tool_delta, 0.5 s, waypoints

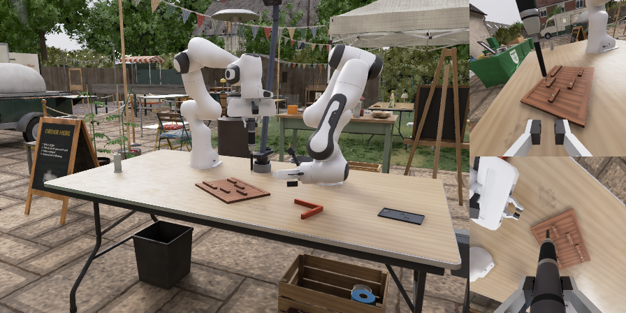R 71 188 1491, 1 100 -2, -99 1 -11, 30. L 178 391 1437, -88 16 44, 47 19 86, 16. Camera 511, 0 21 98, 100 0 0

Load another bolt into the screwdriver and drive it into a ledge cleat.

R434589543500499500470 L481522388479467577498
